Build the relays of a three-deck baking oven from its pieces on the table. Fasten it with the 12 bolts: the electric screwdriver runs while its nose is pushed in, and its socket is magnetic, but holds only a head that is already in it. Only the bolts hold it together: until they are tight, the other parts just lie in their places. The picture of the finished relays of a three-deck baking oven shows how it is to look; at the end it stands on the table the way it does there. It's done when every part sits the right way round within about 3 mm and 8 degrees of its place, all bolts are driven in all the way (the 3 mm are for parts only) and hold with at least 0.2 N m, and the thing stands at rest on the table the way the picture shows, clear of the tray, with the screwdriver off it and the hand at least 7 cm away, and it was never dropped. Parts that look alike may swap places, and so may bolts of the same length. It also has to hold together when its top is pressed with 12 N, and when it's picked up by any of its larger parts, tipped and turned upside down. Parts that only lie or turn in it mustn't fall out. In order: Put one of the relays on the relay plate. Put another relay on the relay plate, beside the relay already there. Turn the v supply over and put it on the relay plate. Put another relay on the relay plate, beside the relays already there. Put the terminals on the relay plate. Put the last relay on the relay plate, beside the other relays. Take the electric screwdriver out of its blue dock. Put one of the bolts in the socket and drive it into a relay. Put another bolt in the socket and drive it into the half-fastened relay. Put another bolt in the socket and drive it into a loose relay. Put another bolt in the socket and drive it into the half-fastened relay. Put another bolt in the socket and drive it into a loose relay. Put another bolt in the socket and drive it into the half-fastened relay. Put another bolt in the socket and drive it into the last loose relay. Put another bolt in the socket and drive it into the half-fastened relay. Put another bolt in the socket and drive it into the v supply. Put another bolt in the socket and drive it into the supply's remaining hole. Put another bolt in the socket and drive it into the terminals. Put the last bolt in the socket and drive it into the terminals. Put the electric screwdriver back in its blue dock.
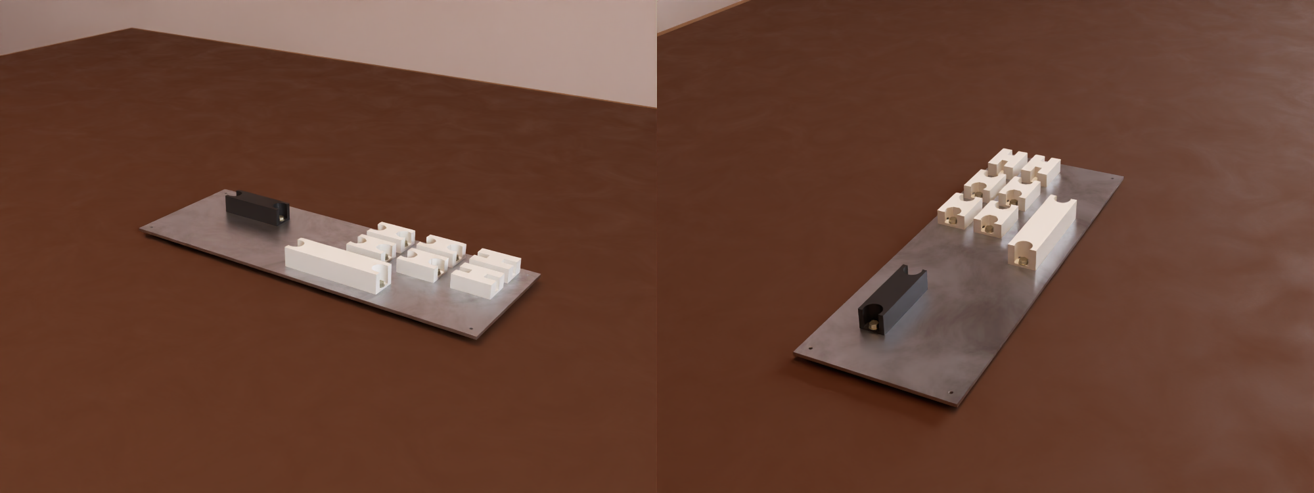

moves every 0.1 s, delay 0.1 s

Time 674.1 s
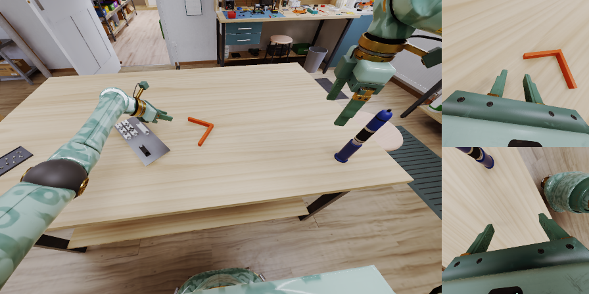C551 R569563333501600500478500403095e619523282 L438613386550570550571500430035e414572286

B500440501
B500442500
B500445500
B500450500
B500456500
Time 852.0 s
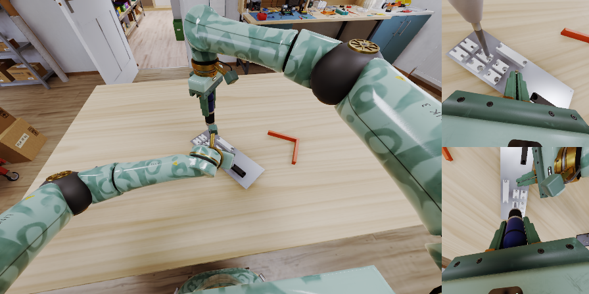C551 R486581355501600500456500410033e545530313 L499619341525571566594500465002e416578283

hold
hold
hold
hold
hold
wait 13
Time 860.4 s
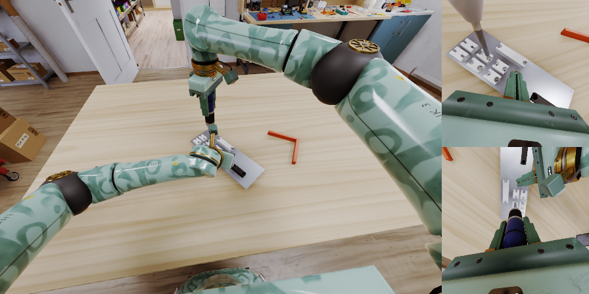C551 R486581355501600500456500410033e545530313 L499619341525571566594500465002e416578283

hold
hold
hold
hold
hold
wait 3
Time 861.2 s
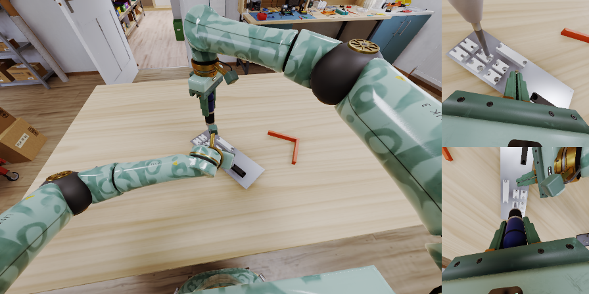C551 R486581355501600500456500410033e545530313 L499619341525571566594500465002e416578283

hold
hold
hold
hold
hold
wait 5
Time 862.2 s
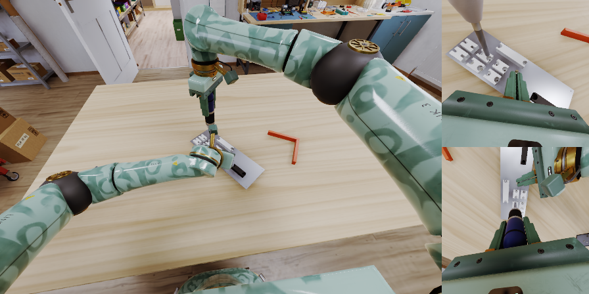C551 R486581355501600500456500410033e545530313 L499619341525571566594500465002e416578283

hold
hold
hold
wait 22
R500499499
R500500499
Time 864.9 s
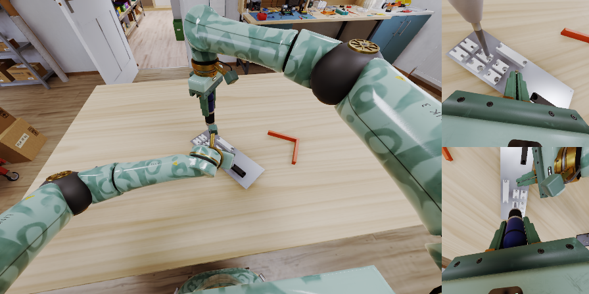C551 R486581355501600500456500410033e545530313 L499619341525571566594500465002e416578283

R500501499
R501503499
R501504499
R501504499
R501503499
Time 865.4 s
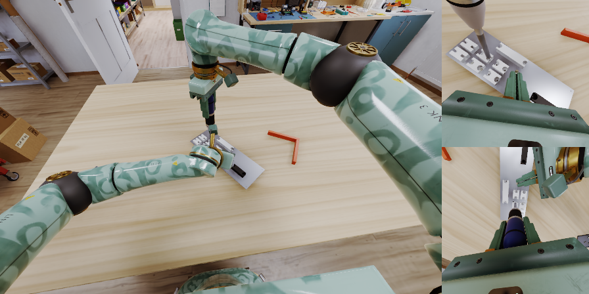C551 R486583354501600500456501410033e546531313 L499619341525571566594500465002e416578283

R500502499
hold
hold
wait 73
R500499500
hold
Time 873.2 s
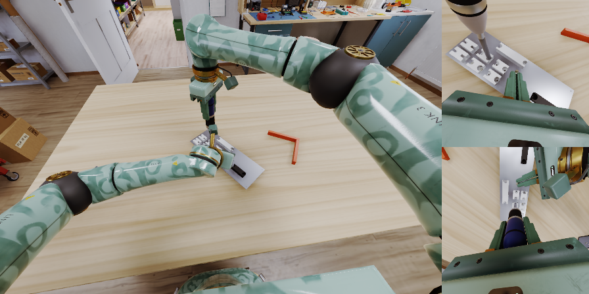C551 R486585354501600500456501410033e546532313 L499619341525571566594500465002e416578283

R500500499
hold
hold
R500499500
hold
R500500499
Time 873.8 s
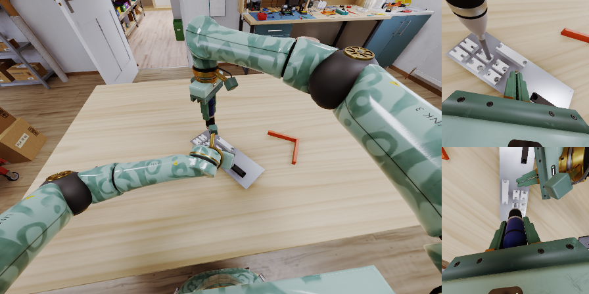C551 R486585355501600500456500410033e546532313 L499619341525571566594500465002e416578283

hold
R501499499
hold
hold
hold
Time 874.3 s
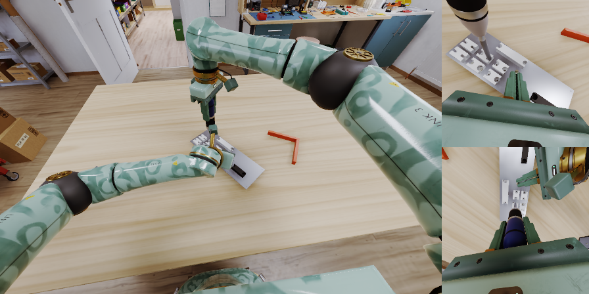C551 R486586354501600500456500410033e546532313 L499619341525571566594500465002e416578283

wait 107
L500500499
L500501499
L500504499
R500499499 L500506500
R500501499 L500507500
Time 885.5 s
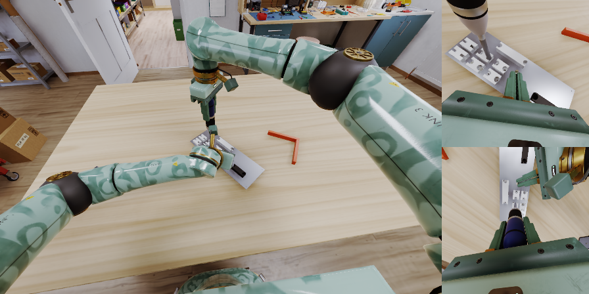C551 R486586354501600500456500410033e546532313 L499621341525571566594500465002e416579282

R501502499 L500507500
R501502498 L500506499
R501504498 L500504499
R500505499 L500503500
R500505499 L500503500
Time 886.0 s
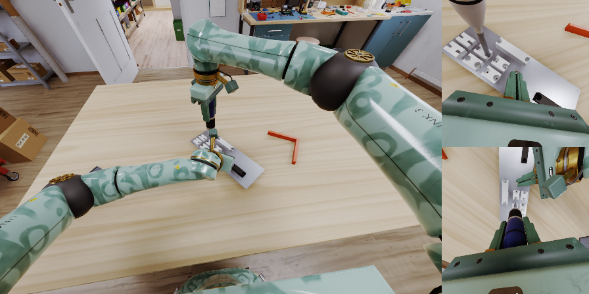C551 R486587354500600501456501410033e547533314 L498624341525571566594500465002e416580282

R500505499
L501502500
R500504499
R500504499
R500505499
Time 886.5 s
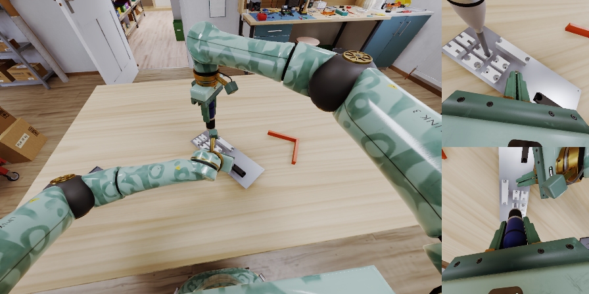C551 R486587355500600501456501410033e546534314 L499624341525570567594500465002e417580282

hold
hold
hold
R500505500
hold
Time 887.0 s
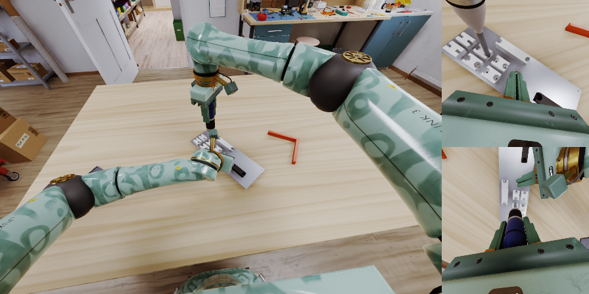C551 R486588355500600501456501410033e546534314 L499624341525570567594500465002e417580282

hold
R500505500
R501505500
R501506500
hold
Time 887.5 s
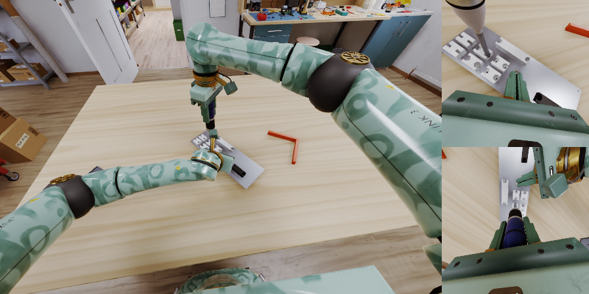C551 R486588355501600501456501410033e546534314 L499624341525570567594500465002e417580282

hold
hold
hold
hold
hold
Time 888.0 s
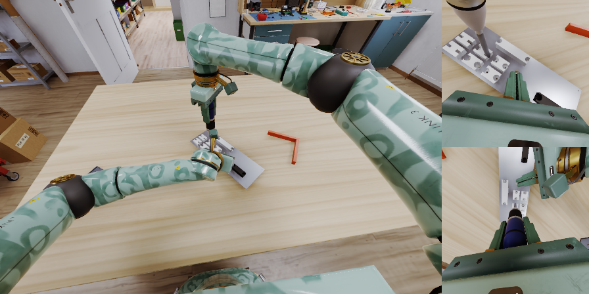C551 R486588355500600501456501410033e546534314 L499624341525570567594500465002e417580282

R501505500
hold
hold
hold
hold
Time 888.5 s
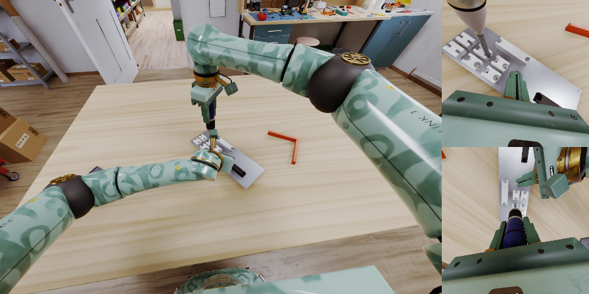C551 R486588355500600501456501410033e546534314 L499624341525570567594500465002e417580282

hold
hold
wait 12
R500503500
R500502500
R500500499
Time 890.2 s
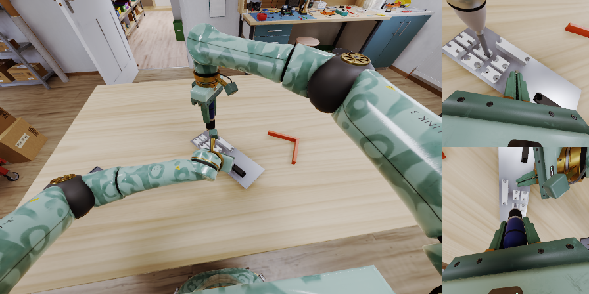C551 R486588355500600500456501410033e546534314 L499624341525570567594500465002e417580282

R501497499
R501494500
R501491500
R500485500
R500484500
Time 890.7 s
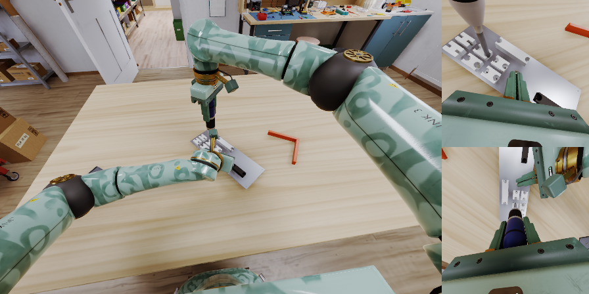C551 R486586355500600500456500410033e546533313 L499624341525570566594500465002e417580282

R500488500 L500502499
R500493499
R499494499 L500499499
R499494499 L499495498501501500500
R500489498 L496487498505500498500
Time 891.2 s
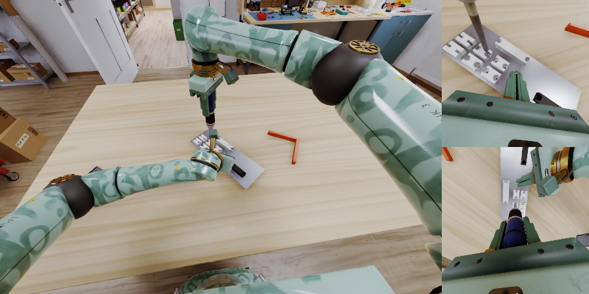C551 R486581354501600500456501410033e546530313 L499624341525571566594500465002e417580282

R500482495 L491482496509500496500
R498474492 L484481492515500494500
R496469489 L478481488521500492500
R494470482 L474482486525500490500
R491475475 L474485486525500490500
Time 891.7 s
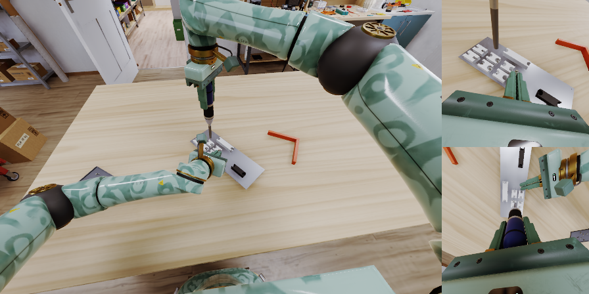C551 R485569351501600500456501410033e546521312 L491615337531548582594500465002e402584271

R490487470 L478490487520500492500
R489497469 L483494489514500494500
R491503474e503494499 L489497494509500497500
R494504480 L494499497e495501493
R497504488
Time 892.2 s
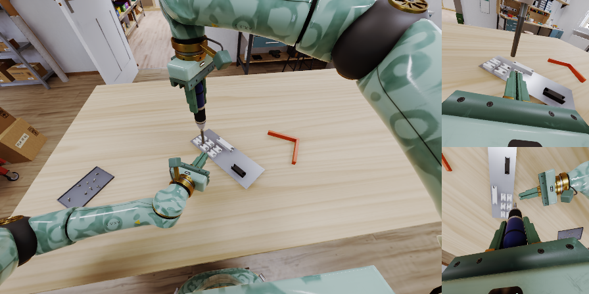C551 R480565336501600501456501410033e548516311 L481610332535521591594500465002e394587261

hold
R500501498
hold
hold
hold
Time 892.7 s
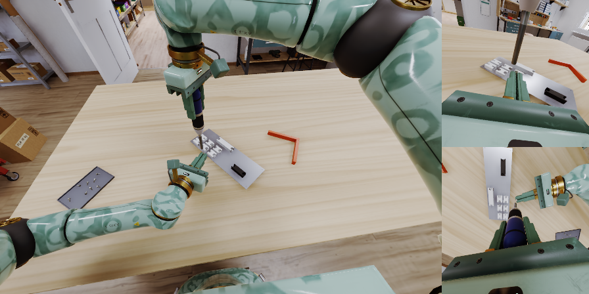C551 R479567335501600500456500410033e548517311 L481611332535521592594500465002e394587260

L500499499
hold
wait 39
R501499498
R501499497
R503500495500499500500
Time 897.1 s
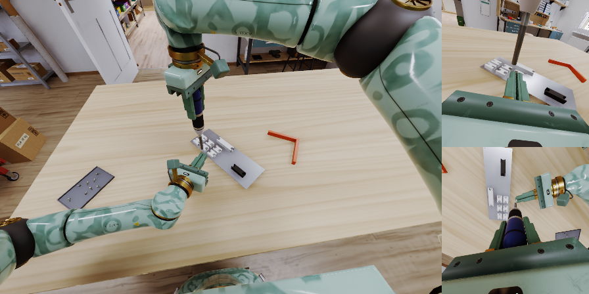C551 R480567334500600500456500410033e548517311 L481611332535521592594500465002e394587261

R504501493500498500500
R503502494500498500500
R501503495500498500500
R500502497500498500500
R500500499
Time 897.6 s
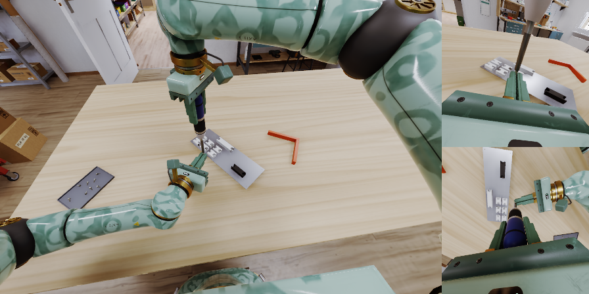C551 R481569332500600500459500409033e550518312 L481611332535521592594500465002e394587260

R501500500
hold
R501500500500503500500 L500498500
R500500499500506500500
R500500499500510500500
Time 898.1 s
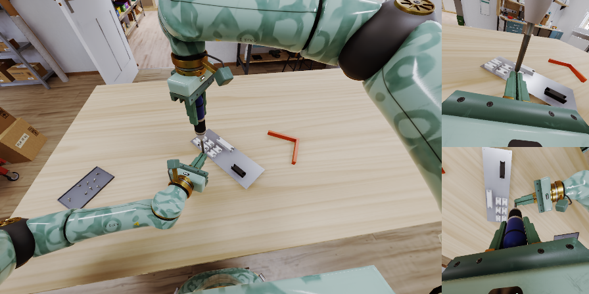C551 R481569332500600500455500410033e551518312 L481611332535521591594500465002e394587261

R500500499500514500500
R500500499500517500500
R500500499500518500500
R500500499500518500500
R500499499500517500500
